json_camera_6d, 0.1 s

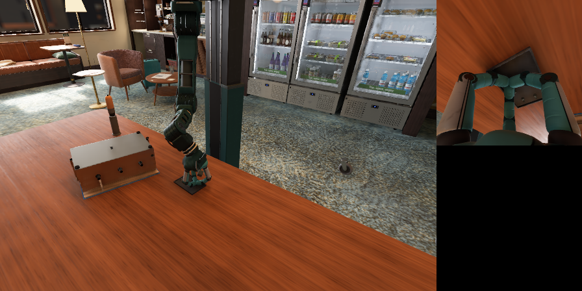R -91 159 956, -1 87 50, -98 -12 19, 0, tips 0 -9 136, 7 4 135, -7 4 135. Base. Camera 616, 1 -87 -50
{"arm": {"position": [-0.091, 0.159, 0.956], "rotation": [-0.219, 0.487, -0.846, -0.976, -0.116, 0.186], "gripper": 0.000, "thumb": [0.000, -0.009, 0.136], "index": [0.007, 0.004, 0.135], "middle": [-0.007, 0.004, 0.135]}, "base": [0.000, 0.000, 0.000]}

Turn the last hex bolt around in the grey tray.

{"arm": {"position": [-0.091, 0.159, 0.956], "rotation": [-0.219, 0.487, -0.846, -0.976, -0.116, 0.186], "gripper": 0.006, "thumb": [0.000, -0.012, 0.136], "index": [0.010, 0.006, 0.135], "middle": [-0.010, 0.006, 0.135]}, "base": [0.000, 0.000, 0.000]}
